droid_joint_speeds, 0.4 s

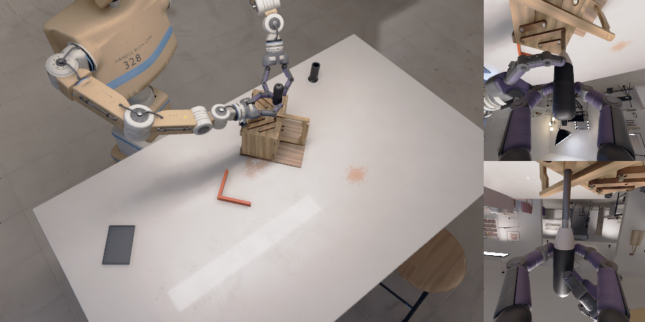R joints 77 5 -97 59 3 4 -9, 597 122 1037, 49 85 -19, -86 50 0, 28, tips 0 -23 146, 0 22 146. L joints 105 25 -95 69 -56 13 3, 596 128 1076, 41 -48 -78, 75 66 -1, 28, tips 0 22 145, 0 -23 146. Torso joints 510. Base. Camera 996 -780 2135, -28 47 -84, 85 52 0

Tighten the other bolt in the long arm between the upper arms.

[0.00, 0.00, 0.00, 0.00, 0.00, 0.00, 0.00, 0.90, 0.000, 0.000, 0.000, 0.000, 0.000, 0.000, 0.00, 0.00, 0.00, 0.00, 0.00, 0.00, 0.00, 0.90, 0.000, 0.000, 0.000, 0.000, 0.000, 0.000, 0.000, 0.000, 0.000, 0.000]
